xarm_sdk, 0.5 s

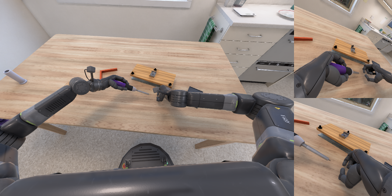R 448 -93 27, 9 37 -93, 98 -21 1, 0, tips 18 36 106, 18 59 108, 7 43 74, -10 41 65, -21 39 59. L 477 95 112, -17 -85 -49, -98 10 17, 23, tips 15 -27 124, 23 -65 125, 6 -65 125, -10 -43 56, -22 -42 51. Base. Head -3 53. Camera 106 -4 561, 53 -4 -84, -6 -100 1
right.set_servo_cartesian([448.3, -93.4, 26.5, 179.2, -22.2, 78.4])
right.set_gripper_position(1)
right.move_thumb(17.6, 35.8, 106.1)
right.move_index(18.3, 58.7, 107.7)
right.move_middle(6.6, 43.1, 73.9)
right.move_ring(-10.1, 40.8, 65.3)
right.move_little(-21.4, 39.4, 59.4)
left.set_servo_cartesian([476.9, 95.0, 112.5, 160.5, -58.4, -78.8])
left.set_gripper_position(205)
left.move_thumb(14.7, -27.0, 123.5)
left.move_index(22.9, -65.1, 124.9)
left.move_middle(5.8, -65.2, 124.6)
left.move_ring(-10.4, -42.9, 56.1)
left.move_little(-22.2, -42.1, 50.8)
base.move(0.0, 0.0, 0.0)
head.move(-3.4, 52.8)

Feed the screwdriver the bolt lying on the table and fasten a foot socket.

right.set_servo_cartesian([435.1, -171.4, 34.7, 180.1, -21.1, 48.1])
right.set_gripper_position(13)
right.move_thumb(17.6, 34.8, 106.2)
right.move_index(18.1, 59.6, 107.7)
right.move_middle(6.6, 43.1, 74.1)
right.move_ring(-10.1, 40.0, 65.7)
right.move_little(-21.4, 38.7, 59.8)
left.set_servo_cartesian([518.1, 84.8, 203.0, 171.0, -36.0, -88.4])
left.set_gripper_position(76)
left.move_thumb(17.7, -48.0, 116.8)
left.move_index(21.6, -54.7, 121.7)
left.move_middle(5.7, -56.4, 120.8)
left.move_ring(-10.3, -42.3, 56.2)
left.move_little(-21.8, -42.1, 50.8)
base.move(0.0, -0.1, 0.0)
